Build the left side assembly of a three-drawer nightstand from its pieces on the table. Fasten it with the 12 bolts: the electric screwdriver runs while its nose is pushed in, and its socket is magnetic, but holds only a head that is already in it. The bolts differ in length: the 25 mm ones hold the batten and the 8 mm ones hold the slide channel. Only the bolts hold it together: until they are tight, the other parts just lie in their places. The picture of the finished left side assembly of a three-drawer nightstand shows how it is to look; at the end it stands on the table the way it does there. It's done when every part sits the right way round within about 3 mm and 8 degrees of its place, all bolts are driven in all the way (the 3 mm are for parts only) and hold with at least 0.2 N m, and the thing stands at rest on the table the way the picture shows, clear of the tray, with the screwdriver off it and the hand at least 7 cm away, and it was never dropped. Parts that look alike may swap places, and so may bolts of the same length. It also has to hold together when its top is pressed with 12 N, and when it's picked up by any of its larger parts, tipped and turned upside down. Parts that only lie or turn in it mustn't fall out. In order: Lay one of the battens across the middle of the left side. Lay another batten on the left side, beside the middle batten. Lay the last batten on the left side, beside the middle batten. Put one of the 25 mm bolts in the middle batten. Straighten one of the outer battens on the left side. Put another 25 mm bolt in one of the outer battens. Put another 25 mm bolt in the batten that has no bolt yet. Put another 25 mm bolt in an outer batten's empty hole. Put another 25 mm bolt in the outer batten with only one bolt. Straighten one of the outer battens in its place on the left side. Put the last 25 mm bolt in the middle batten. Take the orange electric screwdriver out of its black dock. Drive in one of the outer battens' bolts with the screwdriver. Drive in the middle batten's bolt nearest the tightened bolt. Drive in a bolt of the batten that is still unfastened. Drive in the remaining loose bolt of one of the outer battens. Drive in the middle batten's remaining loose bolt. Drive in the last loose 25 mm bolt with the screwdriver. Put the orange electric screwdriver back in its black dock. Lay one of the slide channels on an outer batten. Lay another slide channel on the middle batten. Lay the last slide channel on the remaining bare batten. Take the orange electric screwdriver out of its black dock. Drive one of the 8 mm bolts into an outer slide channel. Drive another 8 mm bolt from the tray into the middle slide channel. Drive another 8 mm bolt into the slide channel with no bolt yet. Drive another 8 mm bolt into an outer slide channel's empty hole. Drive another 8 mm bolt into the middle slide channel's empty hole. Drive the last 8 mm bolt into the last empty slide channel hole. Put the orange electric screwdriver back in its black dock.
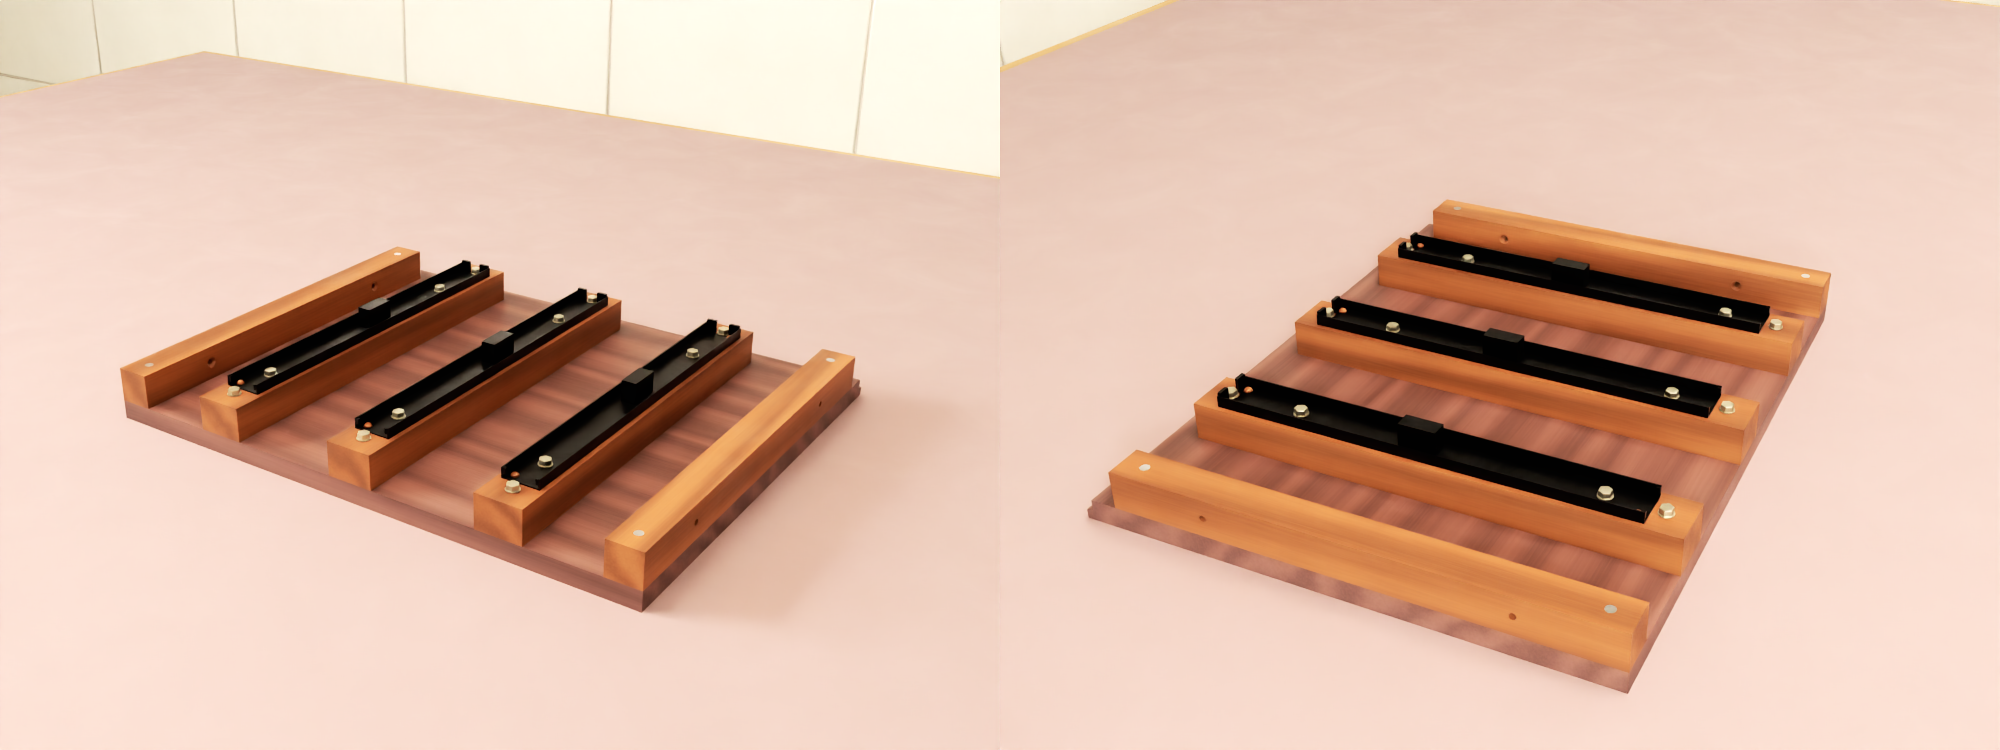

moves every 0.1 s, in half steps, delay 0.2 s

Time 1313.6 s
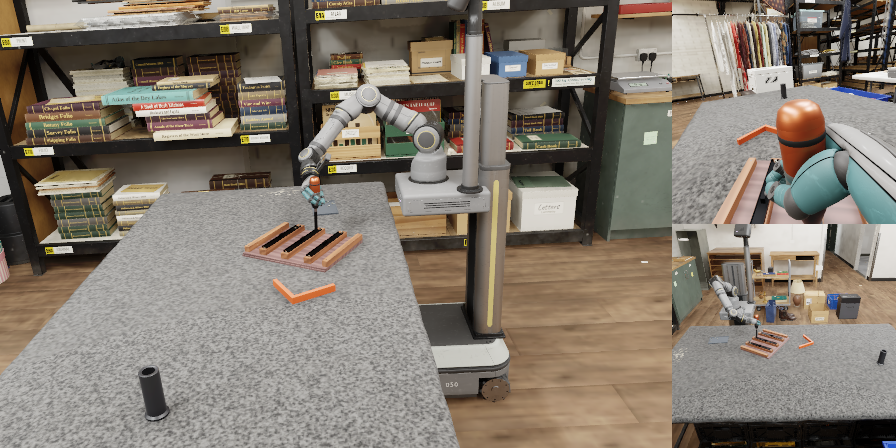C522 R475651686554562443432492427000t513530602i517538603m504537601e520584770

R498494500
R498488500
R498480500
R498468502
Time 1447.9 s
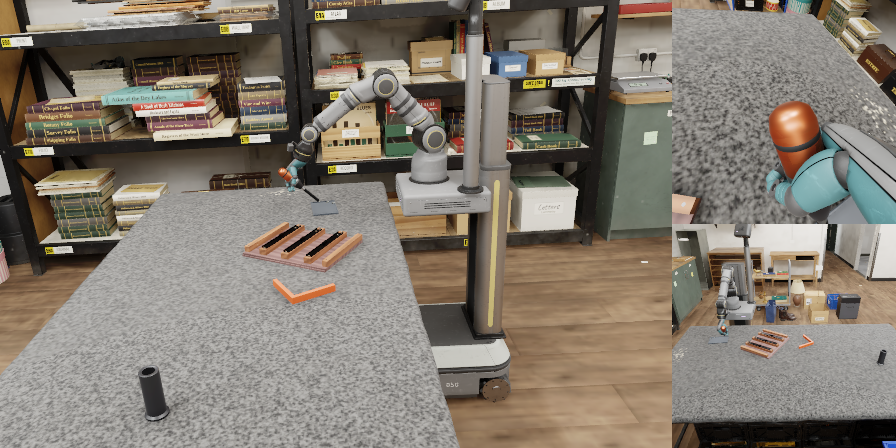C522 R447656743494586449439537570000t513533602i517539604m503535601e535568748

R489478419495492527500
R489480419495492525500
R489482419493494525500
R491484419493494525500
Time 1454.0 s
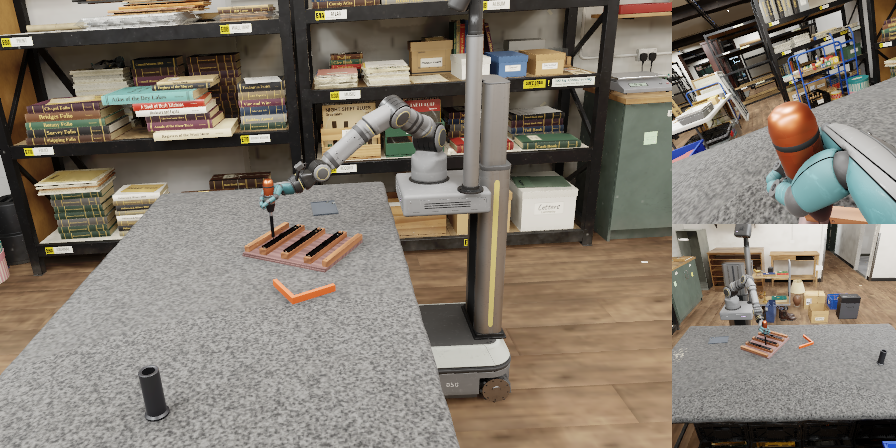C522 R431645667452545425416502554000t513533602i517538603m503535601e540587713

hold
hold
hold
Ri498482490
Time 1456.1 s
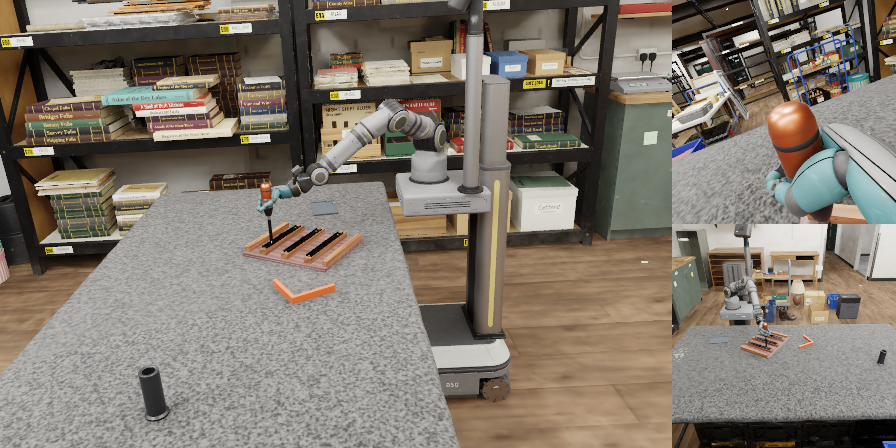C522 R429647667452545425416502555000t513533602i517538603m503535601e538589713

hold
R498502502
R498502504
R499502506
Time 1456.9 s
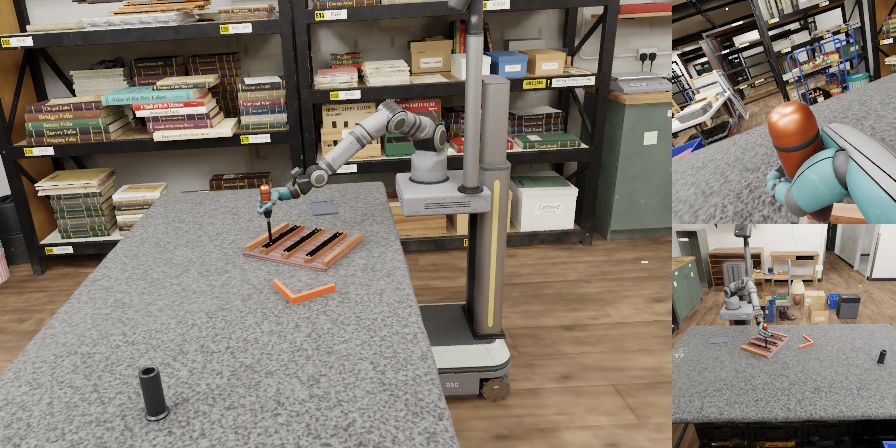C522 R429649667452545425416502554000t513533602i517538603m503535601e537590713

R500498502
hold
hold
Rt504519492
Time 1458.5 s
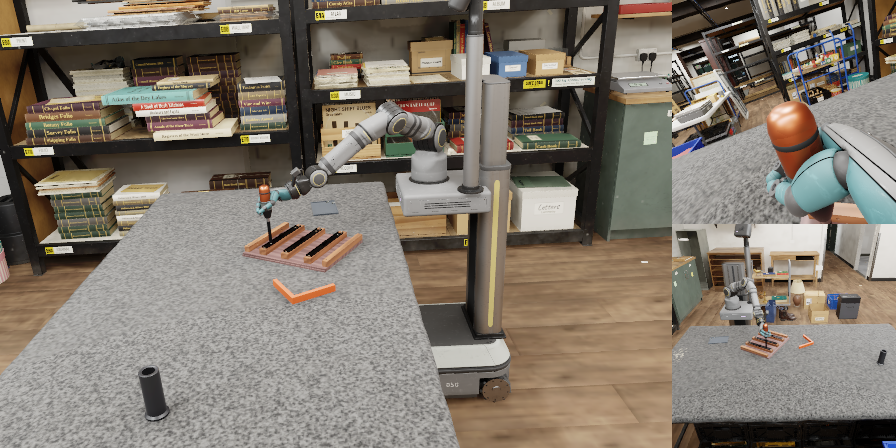C522 R429649666452545425416502555000t513533602i517538603m503535601e537591712

R502498502
R499496506
R495496509
R493496509
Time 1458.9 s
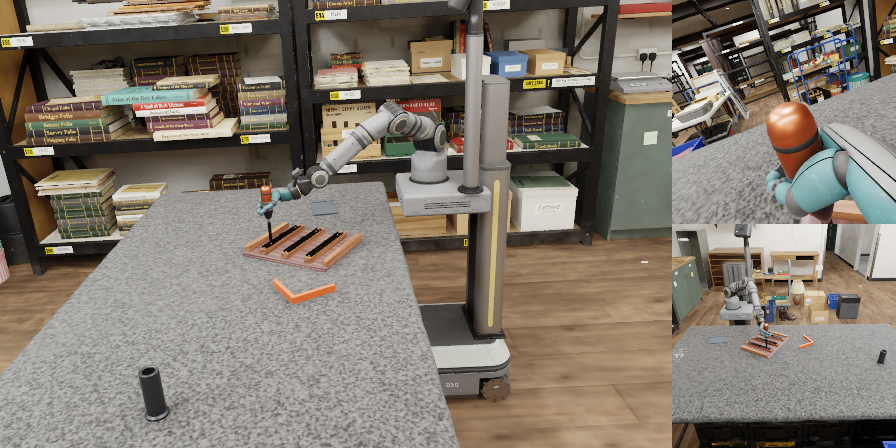C522 R429649665452545425416502554000t512533602i517538603m503535601e538591712

hold
hold
hold
R500498504
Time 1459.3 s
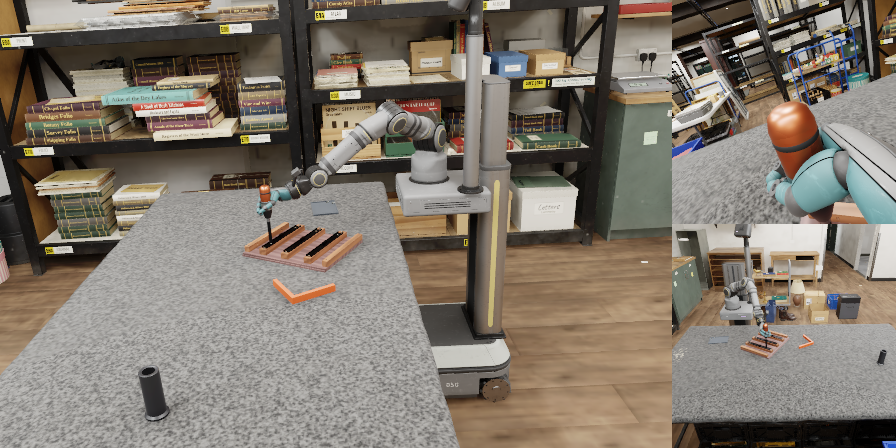C522 R429649666452545425416502555000t513533602i517538603m503535601e537591712

hold
Ri498483490
hold
R498498502
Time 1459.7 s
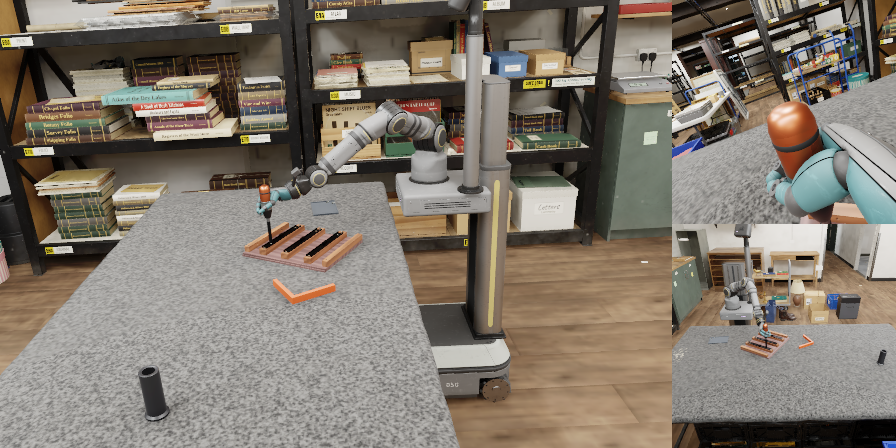C522 R429649666452545425416502555000t513533602i517538603m503535601e537591713

R496498502
R494498503
R492498503
hold
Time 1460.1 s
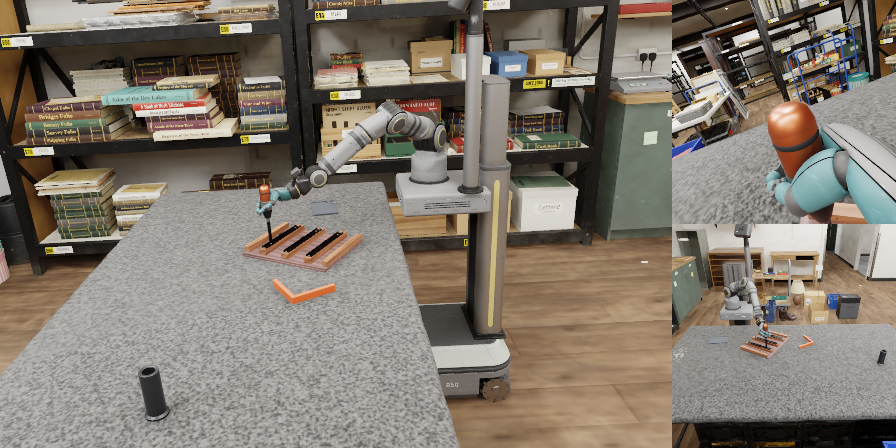C522 R428649666452545425416502555000t513533602i517538603m503535601e537591713

R494498503
hold
R500498500
R505498495
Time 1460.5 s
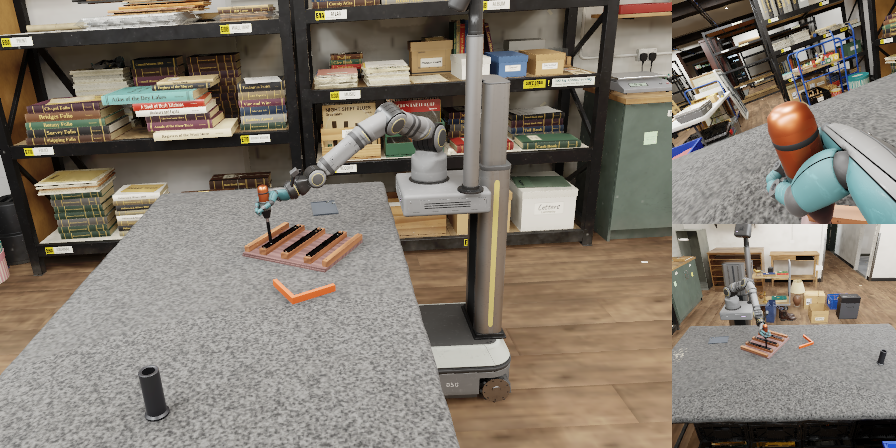C522 R427649667452545425416503555000t513533602i517538603m503535601e536592713

R509498491
R511498491
R509496495
R508496497
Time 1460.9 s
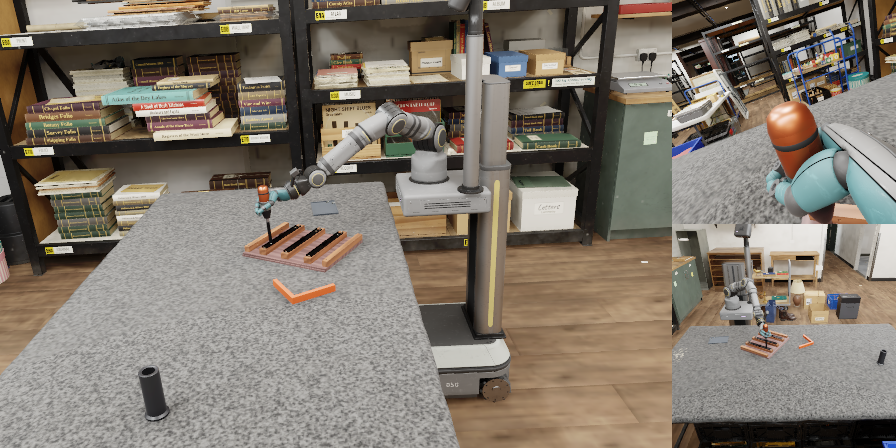C522 R428649666452545425416503555000t513533602i517538603m503535601e537592712

R506496499
Rt506519492
R501498506
R499498508
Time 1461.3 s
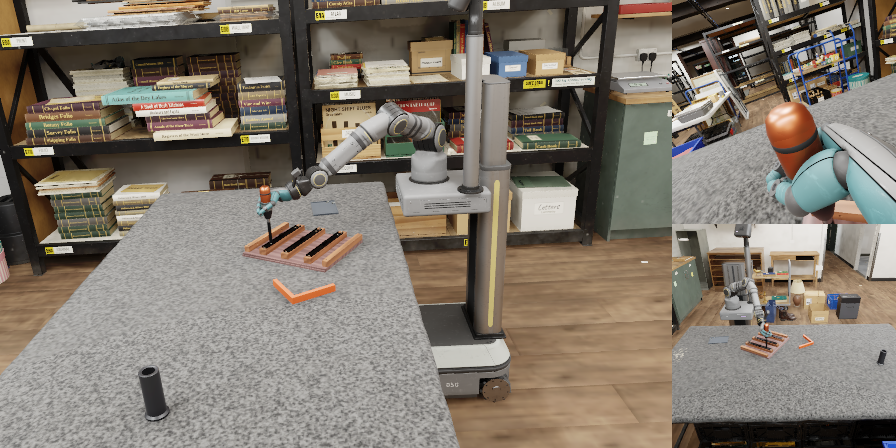C522 R429649665452545425416502554000t512533602i517539603m503535601e538592711

R495498511
R495498511
hold
hold
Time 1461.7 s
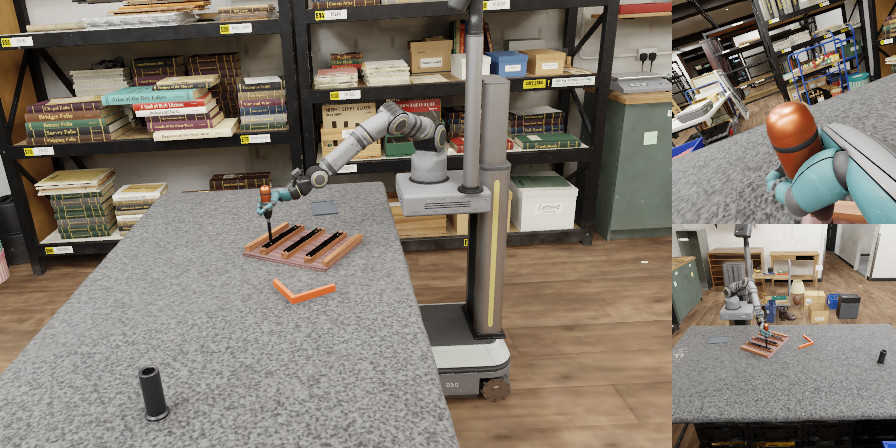C522 R429649665452545425416502555000t513533602i517539603m503535601e537591712

hold
hold
hold
hold
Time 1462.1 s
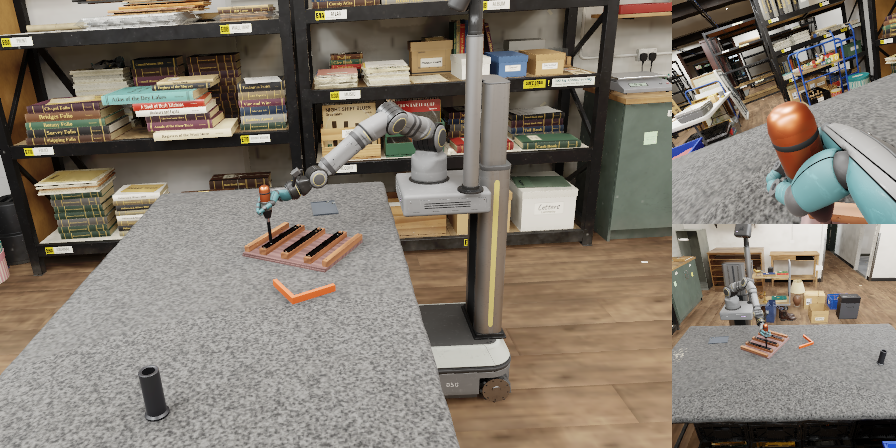C522 R428649666452545425416502554000t513533602i517539603m503535601e537591712

hold
R500500502
R500504502
R500510502
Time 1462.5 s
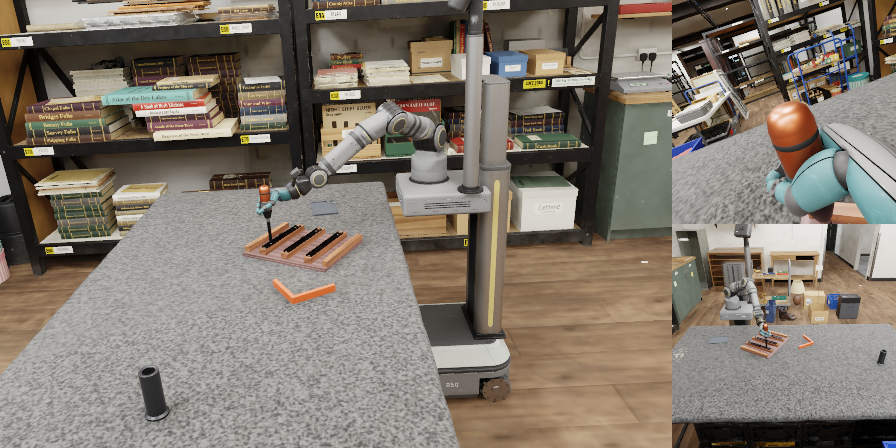C522 R428649666452545425416502555000t513533602i517539603m503535601e537591712

R500512504
R500512504
hold
R502508504
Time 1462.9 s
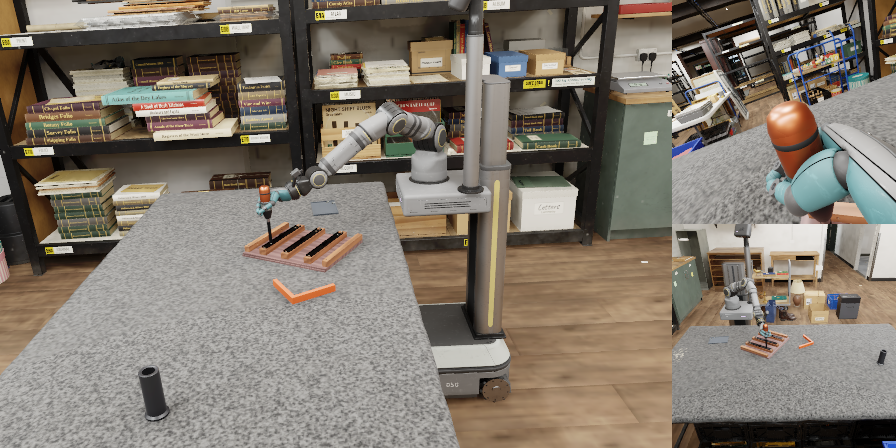C522 R429649666452545425416502555000t513533602i517539604m503535601e537592712

Rt504519492
hold
R500508502
hold
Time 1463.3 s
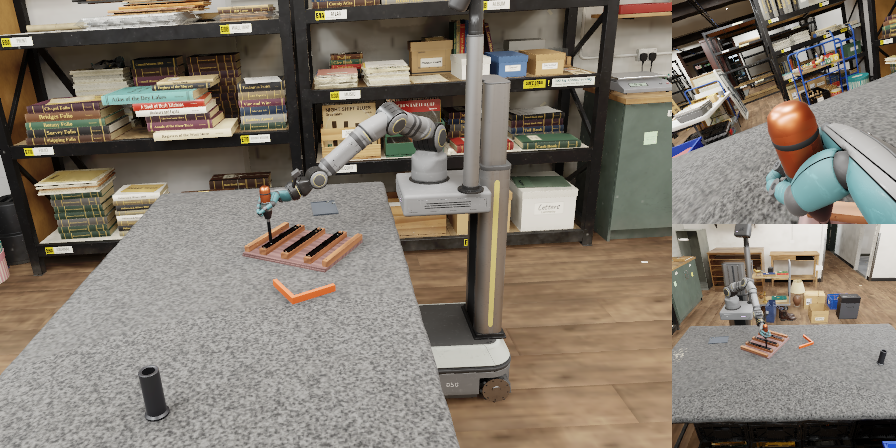C522 R429650667452545425416502555000t514533602i518539604m503535601e537591712

R500510502
hold
hold
hold
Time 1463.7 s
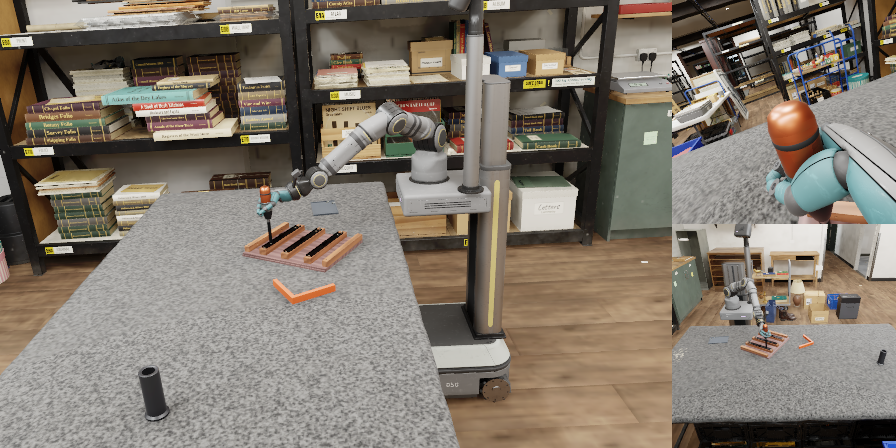C522 R429650667452545425416502555000t513533602i517539604m503535601e537592712

Ri498482489
hold
R498510502
hold
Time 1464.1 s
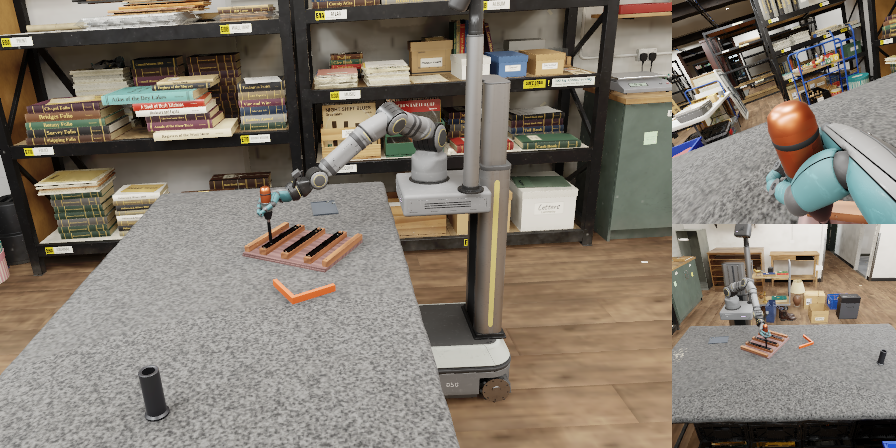C522 R429650667452545425416502555000t513533602i517539604m503535601e537592712

hold
R500508502
hold
hold
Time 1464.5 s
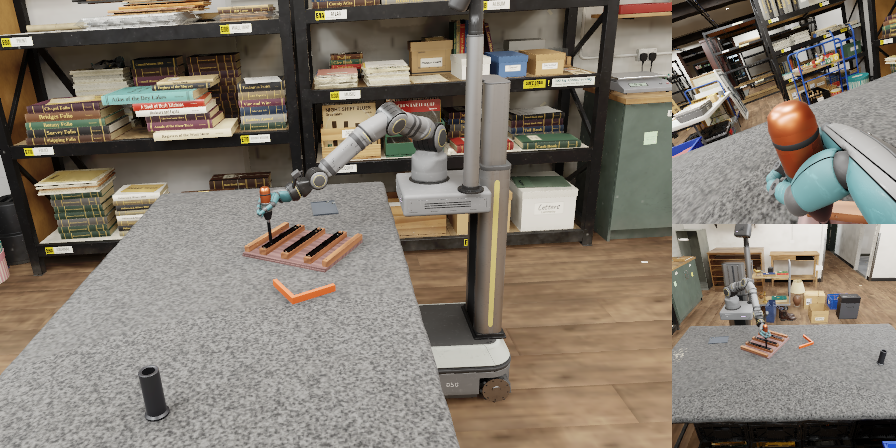C522 R429650667452545425416502555000t513533602i517539603m503535601e536592712

hold
hold
R500508502
hold
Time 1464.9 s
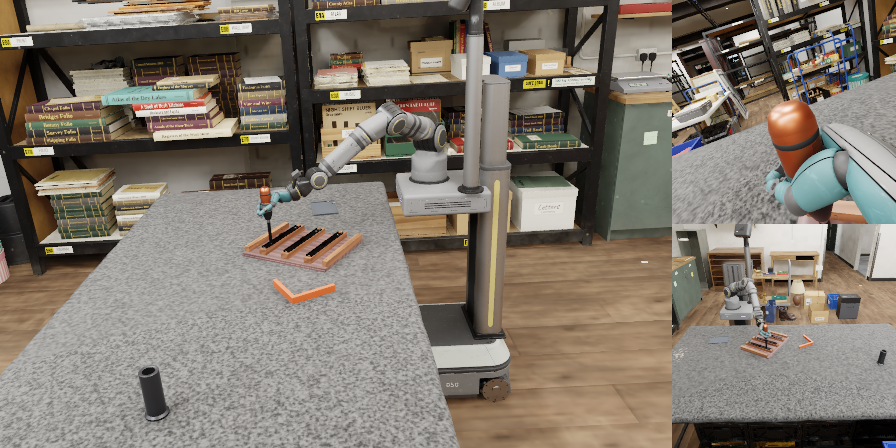C522 R429650667452545425416502555000t513533602i517539603m503535601e536592712

R500510502
hold
hold
hold
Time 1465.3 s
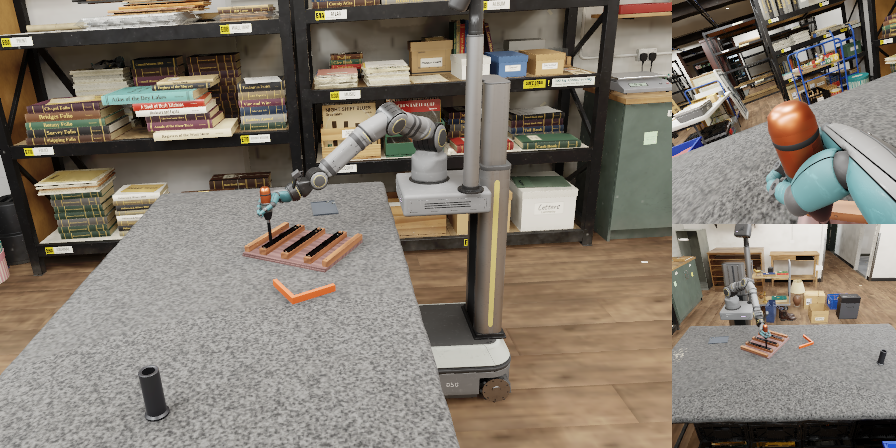C522 R429650667452545425416502555000t513533602i517539603m503535601e536592712

hold
hold
hold
hold
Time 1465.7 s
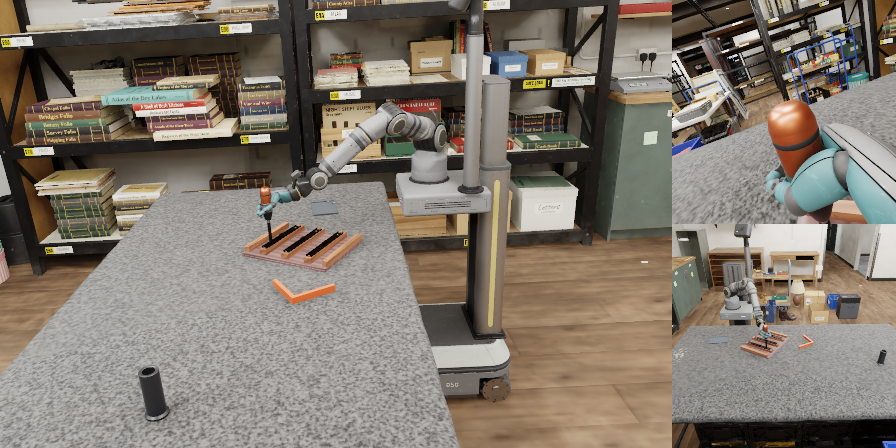C522 R429651667452545425416502555000t513533602i517539603m503535601e536592712

Ri498483490
Ri498482490
hold
Ri498482490e451480562
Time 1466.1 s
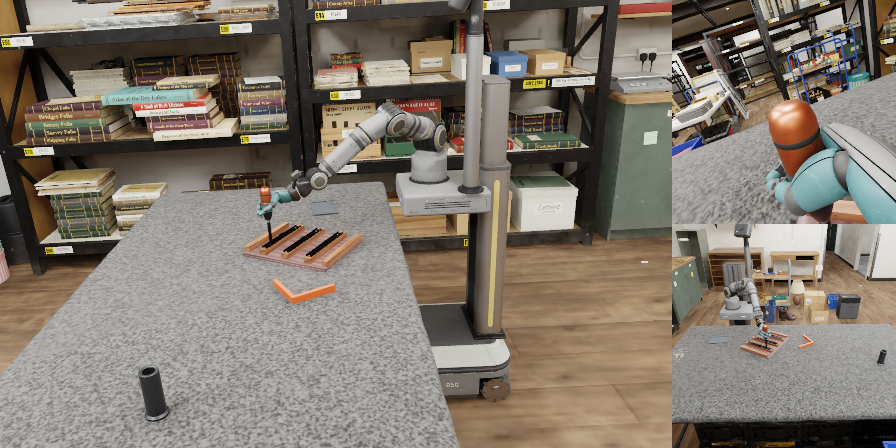C522 R429651667452545425416502554000t513533602i517539603m503535601e536592712

hold
Rt503518492
hold
hold
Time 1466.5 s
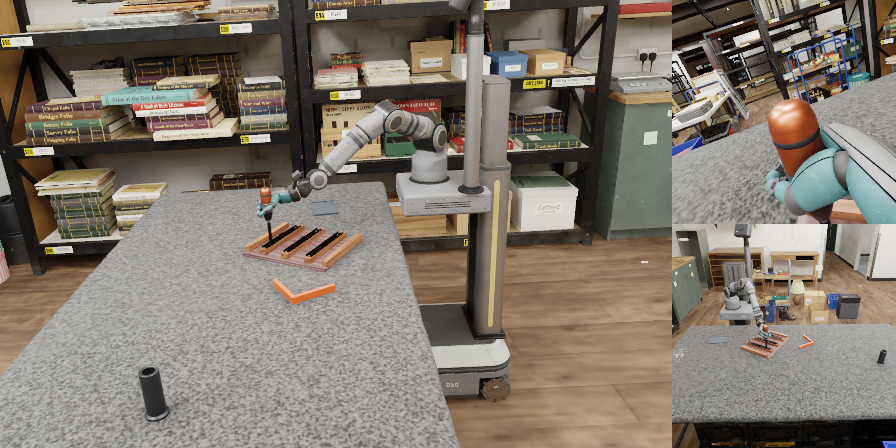C522 R429651667452545425416502555000t514534602i518540604m503535601e533590717

hold
hold
hold
hold
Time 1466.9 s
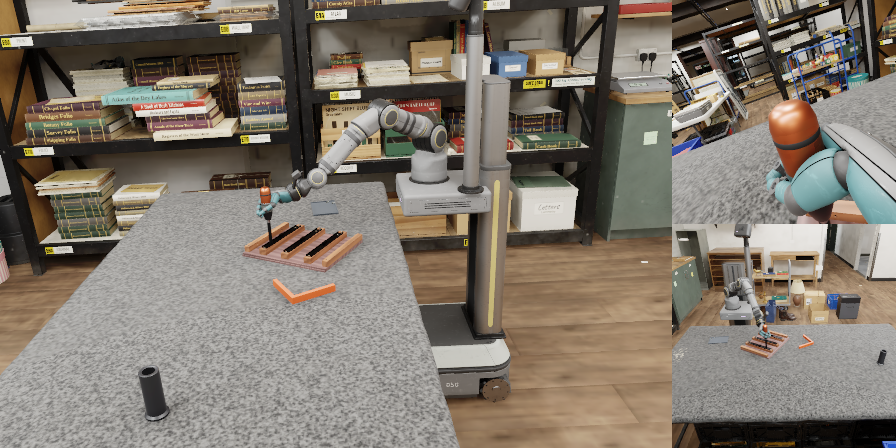C522 R429651667452545425416502555000t514534602i517540604m503535601e531589720

hold
hold
Rt503517493
hold
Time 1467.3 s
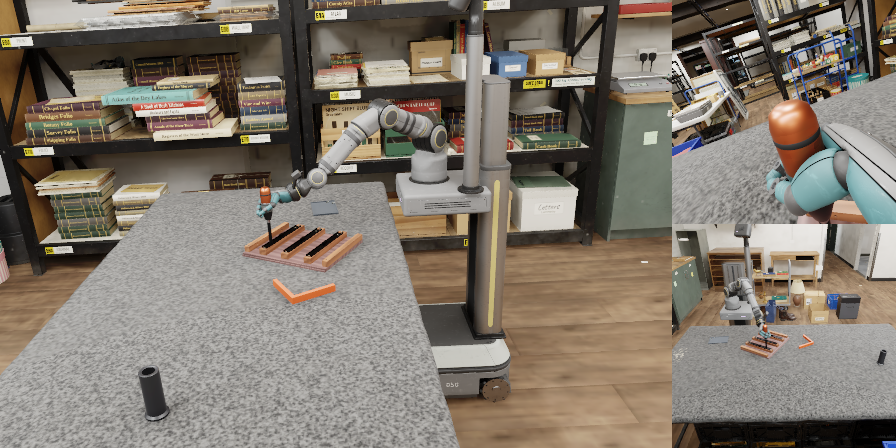C522 R429651667452545425416502555000t514534602i517540604m503535601e531589720

hold
hold
Ri498481489
hold
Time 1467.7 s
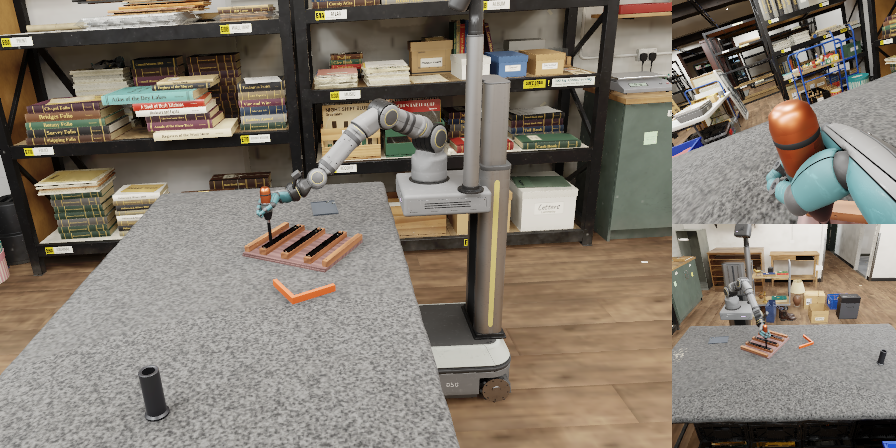C522 R429651667452545425416502555000t514534602i517540604m503535601e531589720

hold
hold
hold
hold
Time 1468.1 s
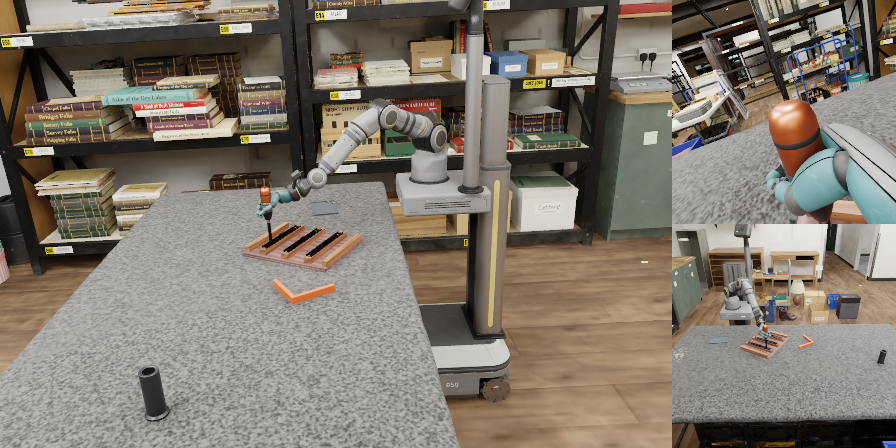C522 R429651667452545425416502555000t513534602i517540604m503535601e531589720

hold
hold
hold
hold
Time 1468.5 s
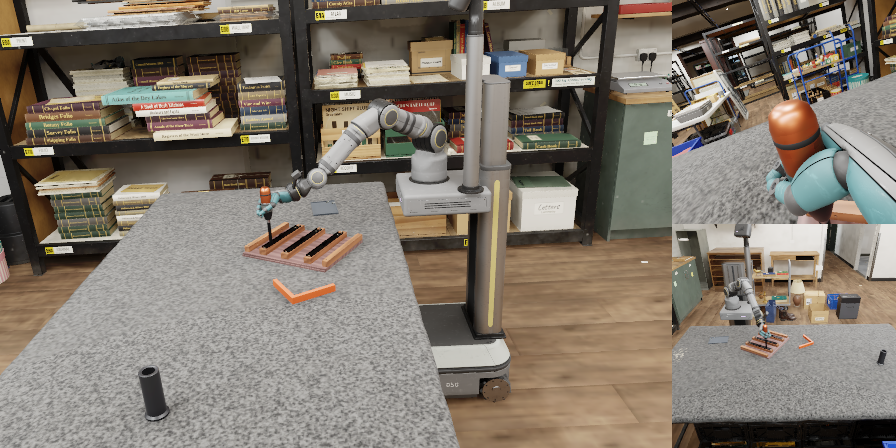C522 R429651667452545425416502555000t513534602i517540604m503535601e531589720

hold
hold
hold
hold
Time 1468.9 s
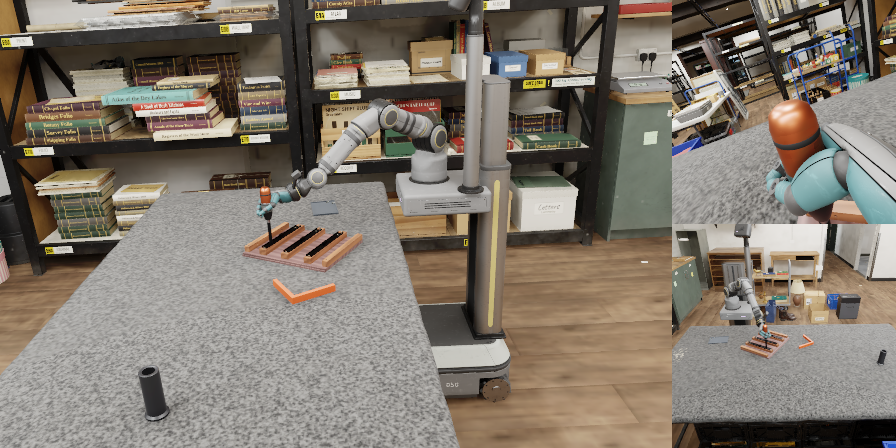C522 R429651667452545425416502555000t513534602i517540604m503535601e531589720

hold
hold
hold
hold
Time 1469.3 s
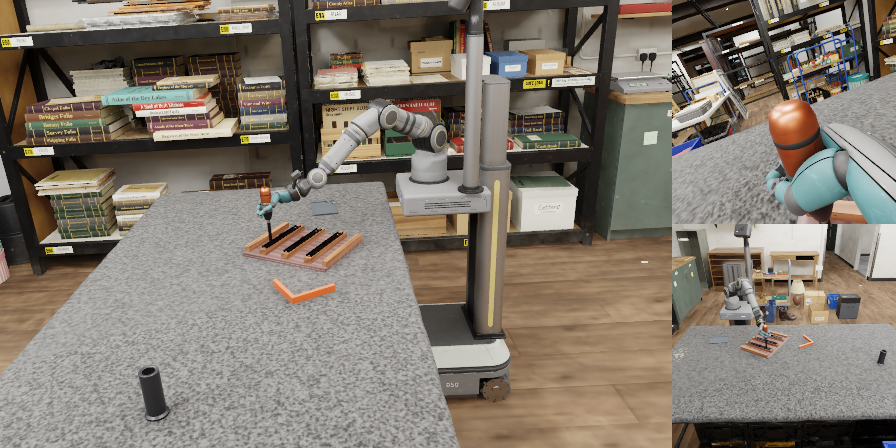C522 R429651667452545425416502555000t513534602i517540604m503535601e531589720

hold
hold
hold
hold
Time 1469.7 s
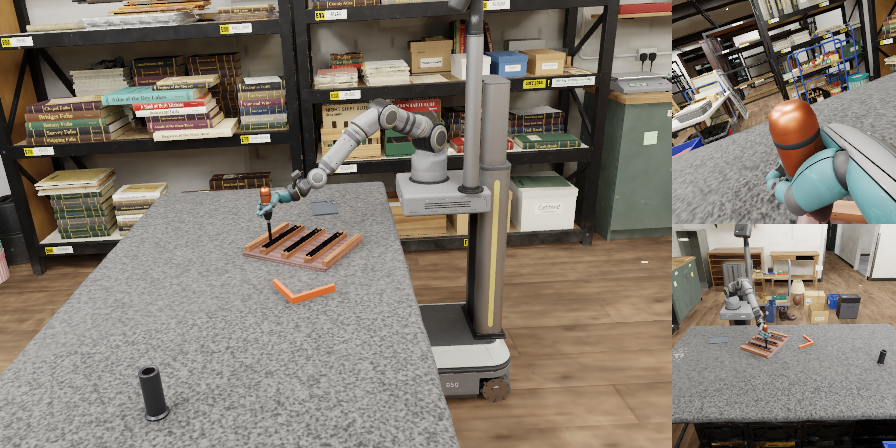C522 R429651667452545425416502555000t513534602i517540604m503535601e531589720

hold
hold
hold
hold
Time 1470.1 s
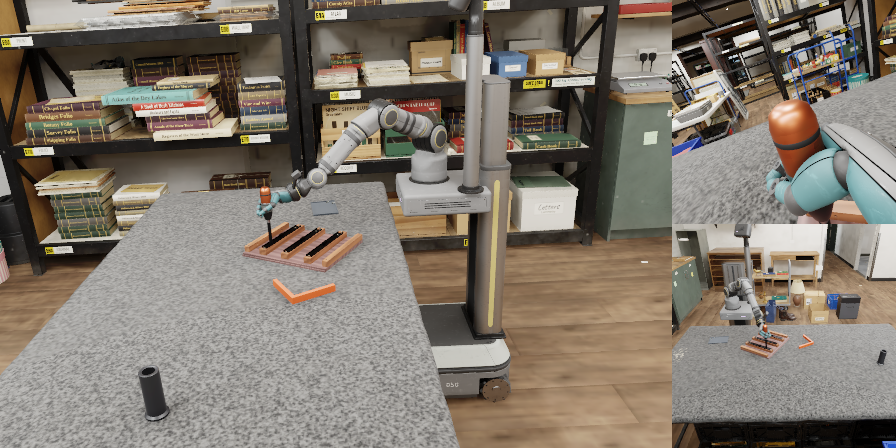C522 R429651667452545425416502555000t513534602i517540604m503535601e531589720

hold
Rt502517493
hold
hold
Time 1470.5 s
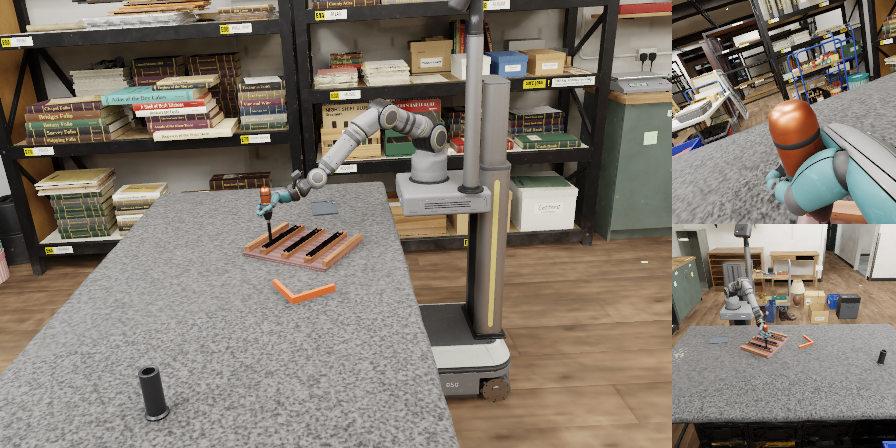C522 R429651667452545425416502555000t513534602i517540604m503535601e531589720

Rt503517493
hold
hold
hold
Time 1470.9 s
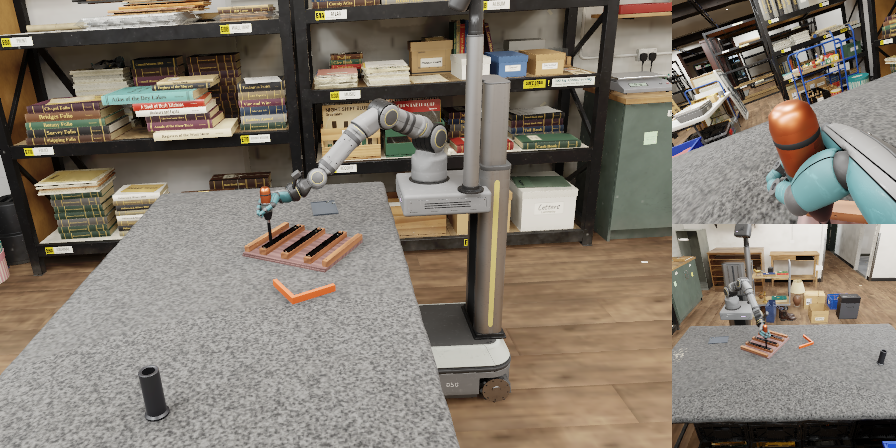C522 R429651667452545425416502555000t513534602i517539604m503535601e531589720

hold
hold
hold
hold
